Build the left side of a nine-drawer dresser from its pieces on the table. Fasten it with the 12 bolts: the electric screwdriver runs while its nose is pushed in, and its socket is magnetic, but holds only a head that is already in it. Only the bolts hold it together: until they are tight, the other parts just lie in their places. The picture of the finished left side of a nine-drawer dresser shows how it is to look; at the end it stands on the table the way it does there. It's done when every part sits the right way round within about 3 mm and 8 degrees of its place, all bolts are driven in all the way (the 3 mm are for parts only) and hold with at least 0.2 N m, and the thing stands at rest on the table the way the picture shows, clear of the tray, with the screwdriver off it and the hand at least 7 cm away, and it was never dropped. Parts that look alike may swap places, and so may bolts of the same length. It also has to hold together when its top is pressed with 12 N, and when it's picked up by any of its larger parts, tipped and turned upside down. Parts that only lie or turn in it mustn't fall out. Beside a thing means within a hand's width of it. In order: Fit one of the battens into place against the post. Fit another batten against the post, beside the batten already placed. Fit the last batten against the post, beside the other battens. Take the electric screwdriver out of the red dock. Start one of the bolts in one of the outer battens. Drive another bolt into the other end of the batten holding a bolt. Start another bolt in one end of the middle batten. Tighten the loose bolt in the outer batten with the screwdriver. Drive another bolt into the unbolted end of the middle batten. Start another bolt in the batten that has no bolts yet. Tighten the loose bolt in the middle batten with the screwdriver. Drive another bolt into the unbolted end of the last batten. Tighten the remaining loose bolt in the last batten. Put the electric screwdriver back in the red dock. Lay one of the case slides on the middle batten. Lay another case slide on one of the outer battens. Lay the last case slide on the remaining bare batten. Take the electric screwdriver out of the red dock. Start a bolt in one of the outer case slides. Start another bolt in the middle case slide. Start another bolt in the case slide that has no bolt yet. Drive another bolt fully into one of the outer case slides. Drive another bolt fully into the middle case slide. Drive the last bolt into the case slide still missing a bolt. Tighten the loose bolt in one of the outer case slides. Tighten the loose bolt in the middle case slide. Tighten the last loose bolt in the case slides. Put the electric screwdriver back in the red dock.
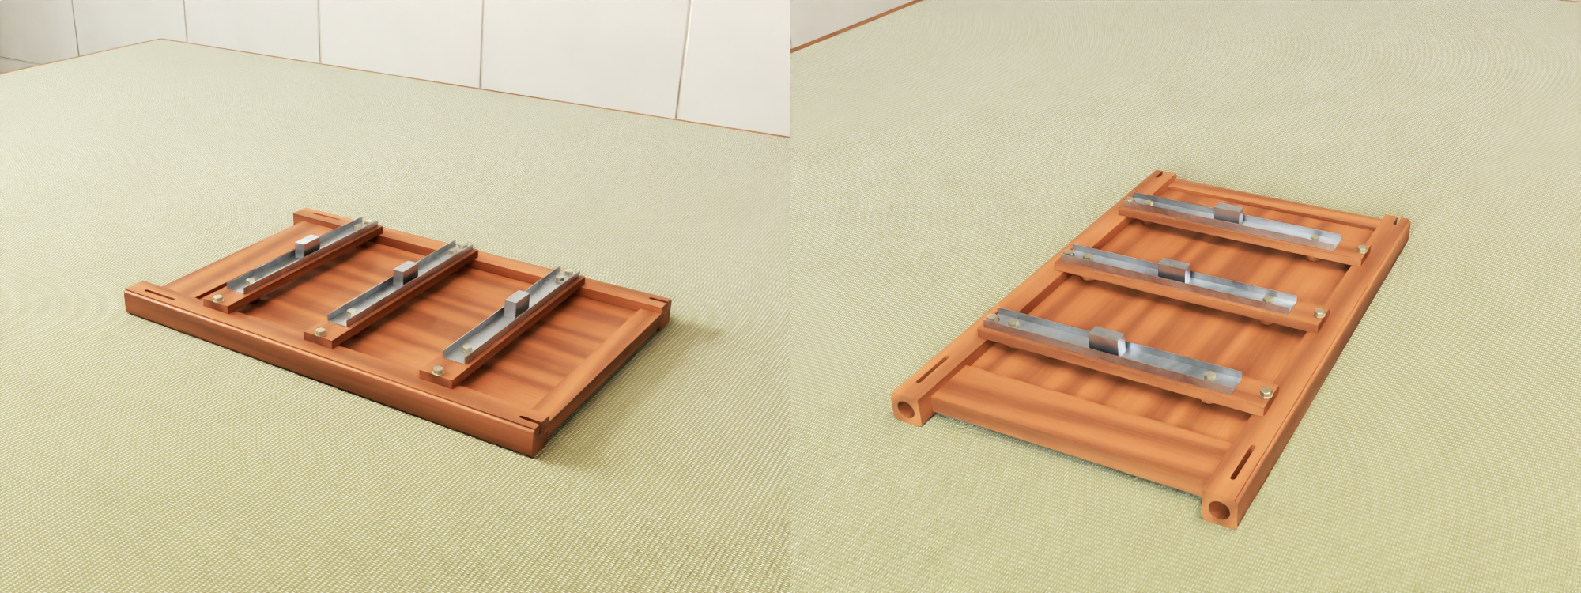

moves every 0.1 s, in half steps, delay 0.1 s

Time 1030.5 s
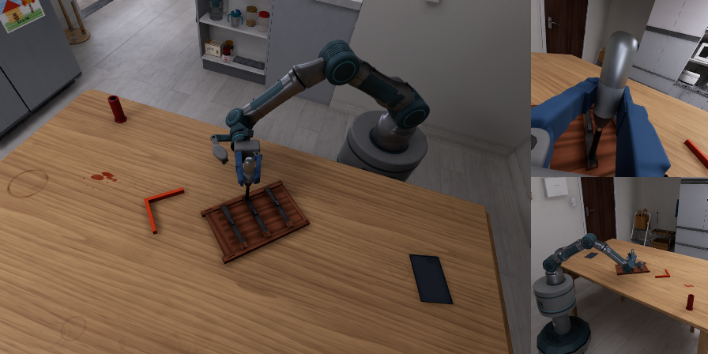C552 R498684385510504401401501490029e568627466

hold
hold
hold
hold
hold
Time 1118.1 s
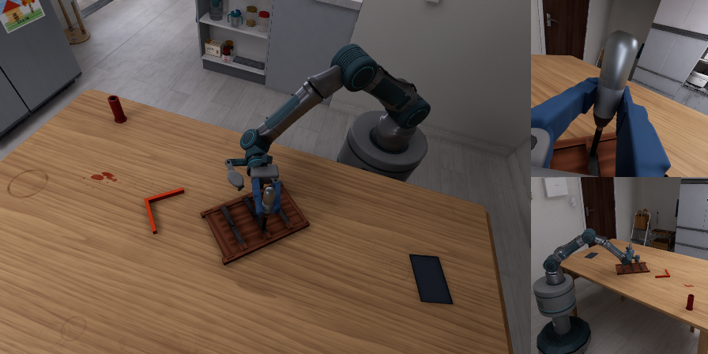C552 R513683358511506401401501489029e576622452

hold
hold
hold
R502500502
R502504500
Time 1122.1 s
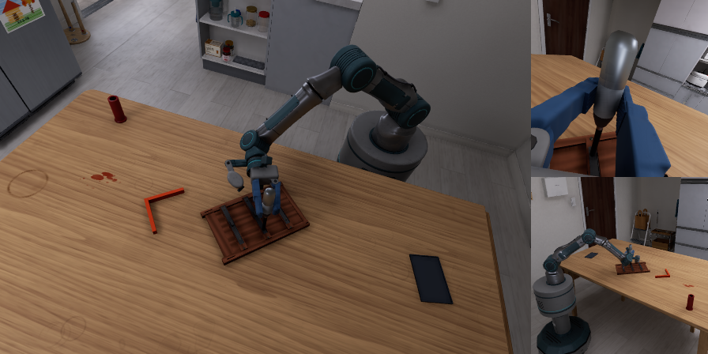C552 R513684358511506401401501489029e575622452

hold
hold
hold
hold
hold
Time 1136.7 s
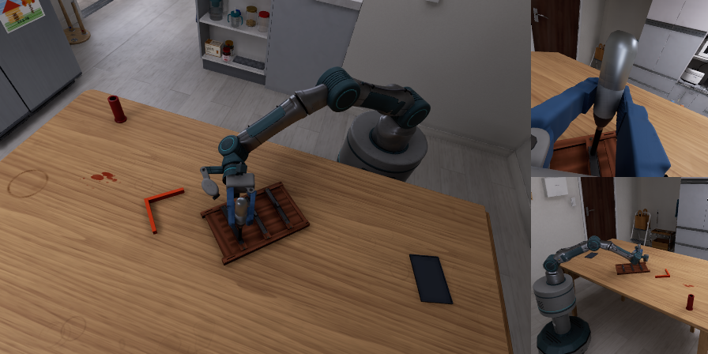C552 R494683348508507401400501492029e568638447

hold
hold
hold
hold
hold
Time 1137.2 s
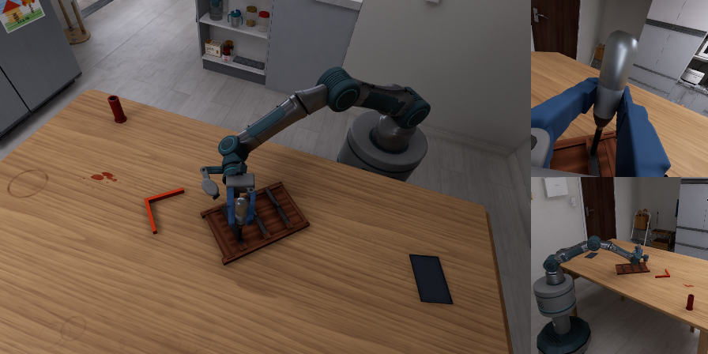C552 R494683348508507401400501492029e568638447

hold
hold
hold
hold
hold
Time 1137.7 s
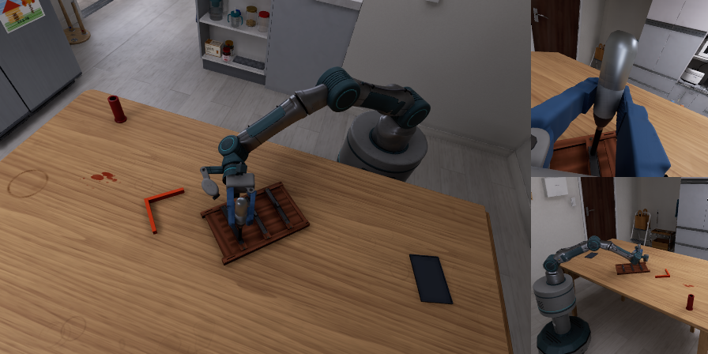C552 R494683348508507401400501492029e568638447

hold
R504500502
R502506500
R502506500
R502504500
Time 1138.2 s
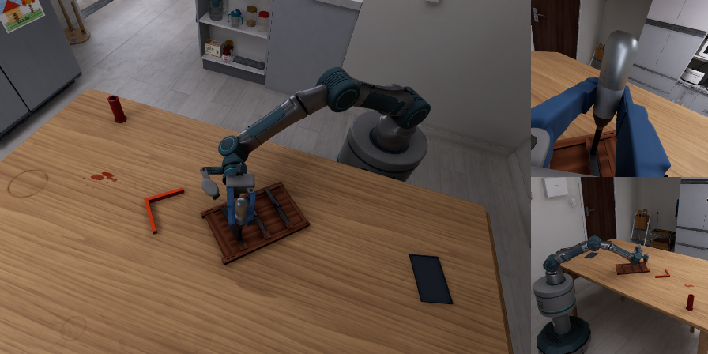C552 R494684348508507401400501492029e568638447

hold
hold
hold
hold
hold
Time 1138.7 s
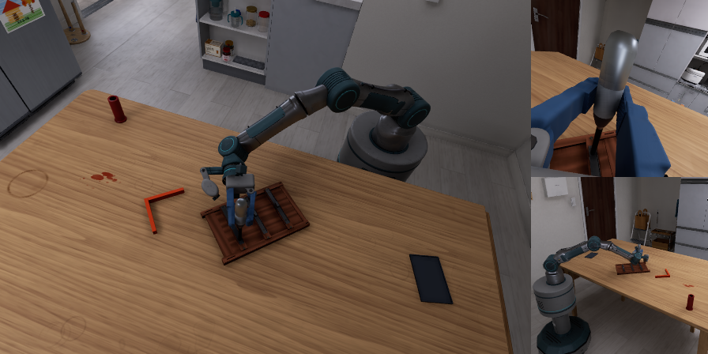C552 R494684348508507401400501492029e568639447

hold
R504502502
hold
R504502500
hold
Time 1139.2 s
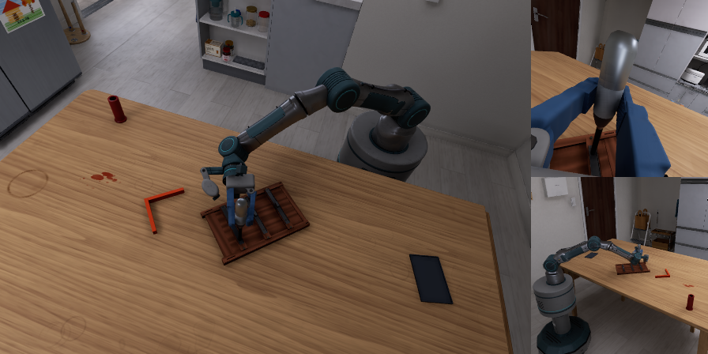C552 R494684348508507401400501492029e568639447

R504502500
hold
hold
R502504500
hold
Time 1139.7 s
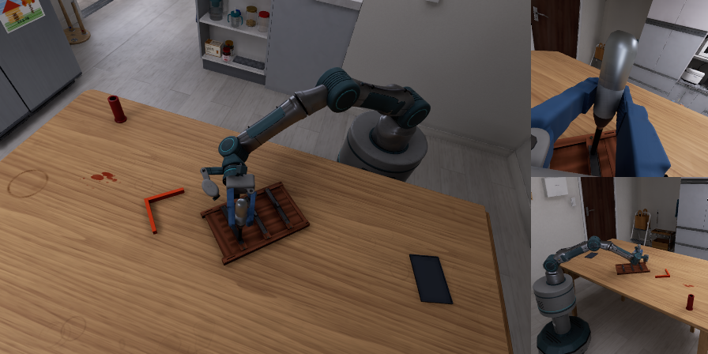C552 R494684348508507401400501492029e568639447

hold
R504502502
hold
hold
hold
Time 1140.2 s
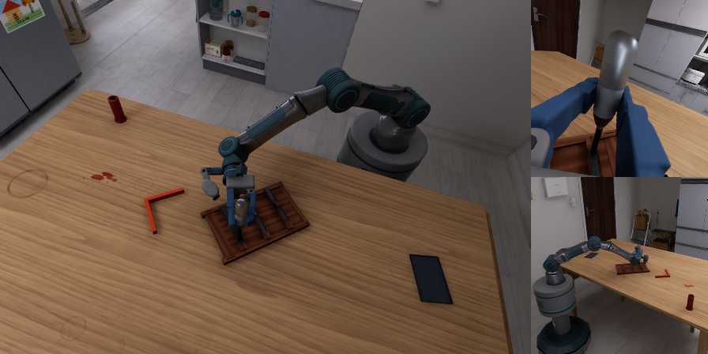C552 R494685348508507401400501492029e568639447

hold
hold
hold
hold
R504500500
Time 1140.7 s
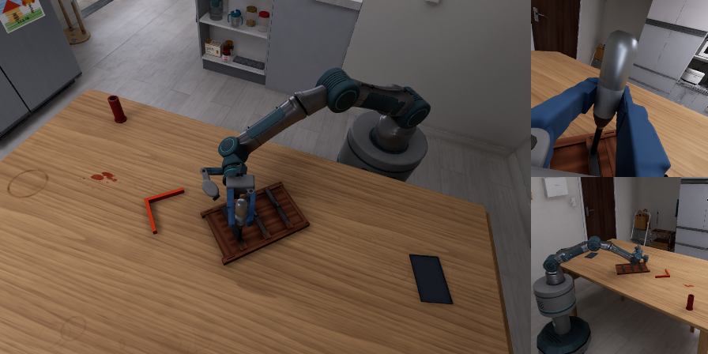C552 R494685348508507401400501492029e567639447

R504498500
R504496500
hold
hold
hold
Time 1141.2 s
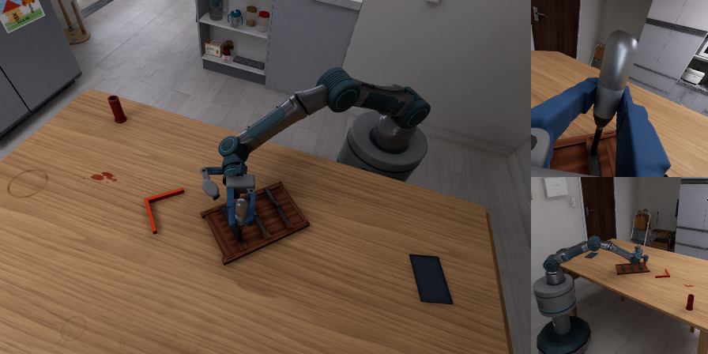C552 R494684348508507401400501492029e568638447

hold
hold
hold
hold
hold
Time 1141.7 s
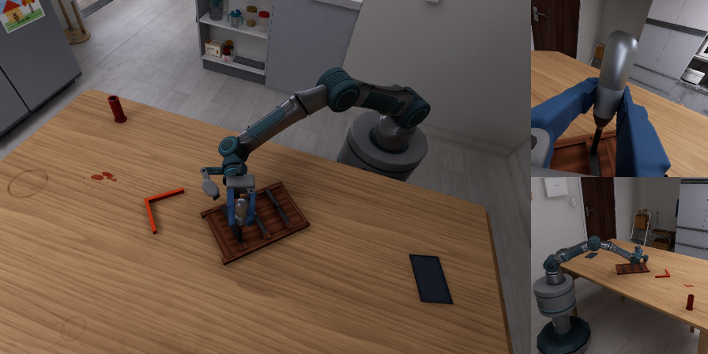C552 R494684348508507401400501492029e568638447

hold
hold
hold
hold
hold
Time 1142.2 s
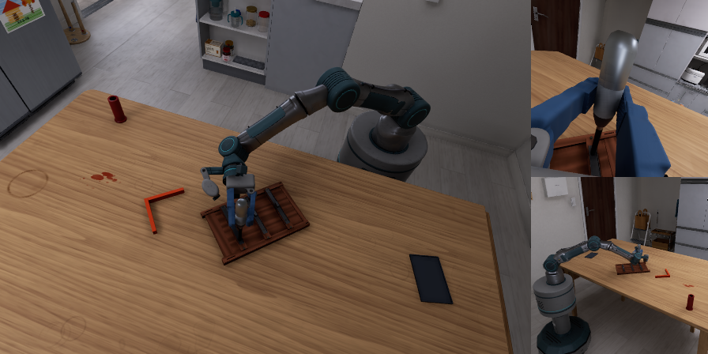C552 R494684348508507401400501492029e568638447

hold
hold
hold
hold
hold
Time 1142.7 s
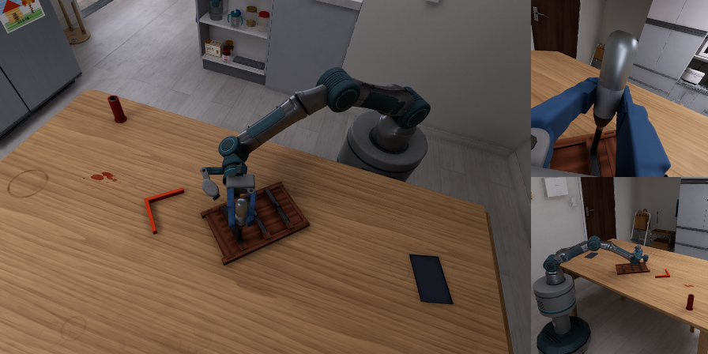C552 R494684348508507401400501492029e568638447

hold
hold
hold
hold
hold
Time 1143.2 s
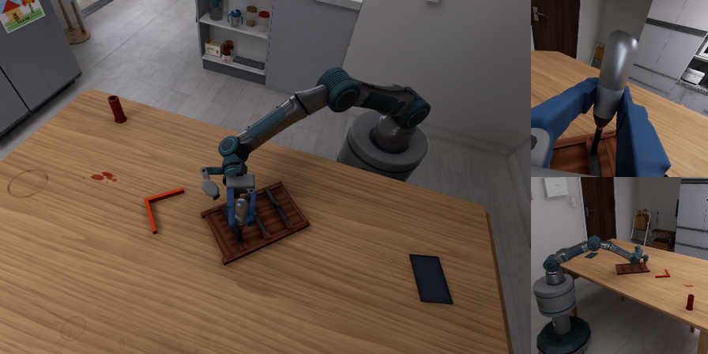C552 R494684348508507401400501492029e568638447

hold
hold
hold
hold
hold
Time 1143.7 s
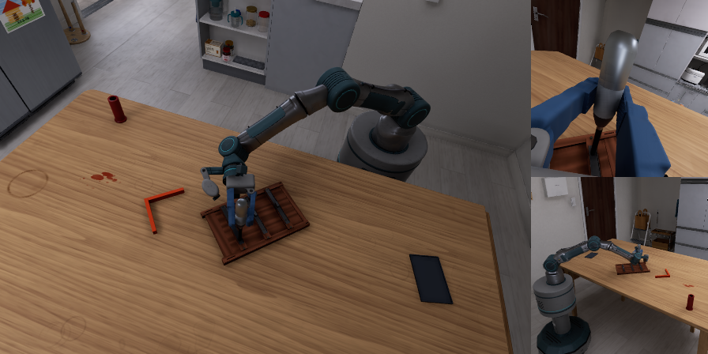C552 R494684348508507401400501492029e568638447

hold
hold
hold
hold
hold
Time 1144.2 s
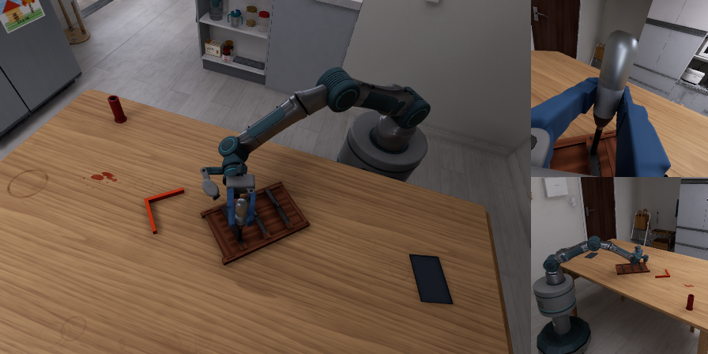C552 R494684348508507401400501492029e568638447

hold
hold
hold
hold
hold
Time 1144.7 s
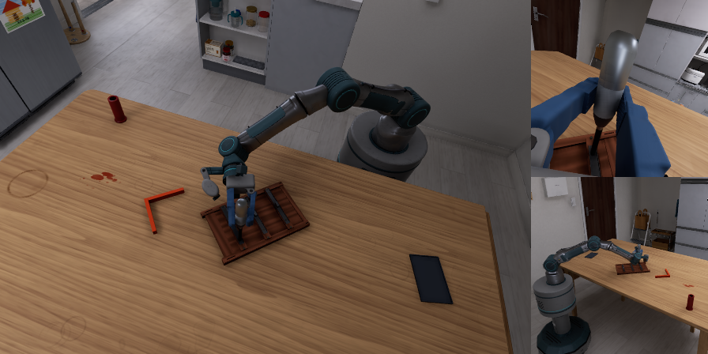C552 R494684348508507401400501492029e568638447

hold
hold
hold
hold
hold
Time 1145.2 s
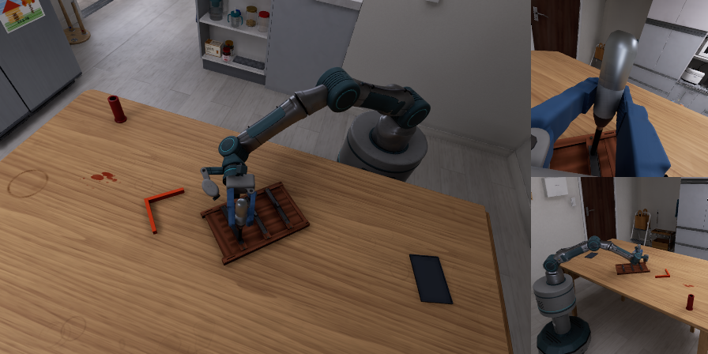C552 R494684348508507401400501492029e568638447

hold
hold
hold
R502498500
hold
